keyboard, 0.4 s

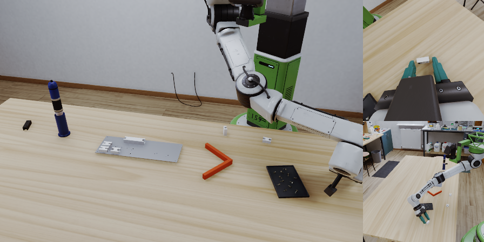R 545 696 782, 46 71 54, 76 -1 -65, 45. Base. Camera 721, 0 53 85, 100 0 0

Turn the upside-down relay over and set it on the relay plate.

> f2
